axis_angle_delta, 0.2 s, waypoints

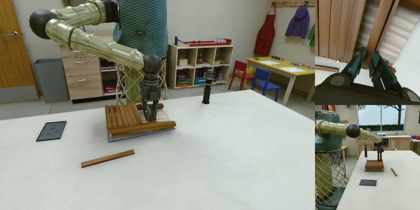R 700 36 87, 1 -2 -100, -21 98 -2, 21. Base. Camera 1463 4 517, -89 8 -45, 8 100 2

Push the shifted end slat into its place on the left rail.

position: 0.2 -0.4 -0.6; rotation: 0.85 0.51 0.11 1.2; gripper: 0.0
base: 0.0 0.0 0.0
